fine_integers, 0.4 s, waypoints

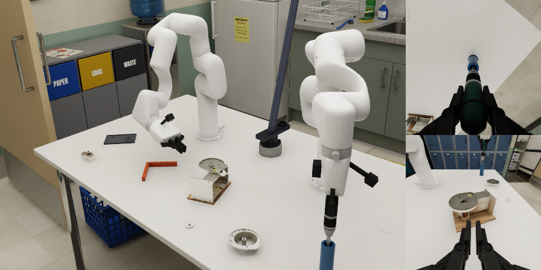R 404 -130 137, 0 95 -30, 100 0 0, 8. L 496 610 249, 0 0 -100, 86 51 0, 33. Camera 1446 1161 953, -61 -67 -42, -73 69 -5
40423,-13000,13732,-14265,-14316,-10549,801,49608,60964,24877,15604,27264,59,3308

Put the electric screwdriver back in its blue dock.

40442,-13009,13743,-14270,-14314,-10551,900,49616,61034,22143,15586,27264,120,0
